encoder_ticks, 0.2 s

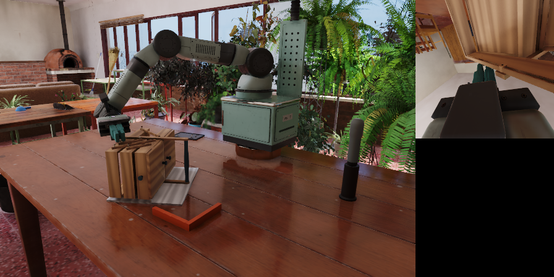R joints 32 74 8 69 73 83 41, 597 -96 936, 35 93 -15, -93 36 4, 6. Camera 1039 683 1165, -70 -66 -27, -68 73 -1
2413,2893,2138,2832,2873,2995,2509,6

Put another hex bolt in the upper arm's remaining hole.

2413,2893,2138,2832,2873,2995,2508,20
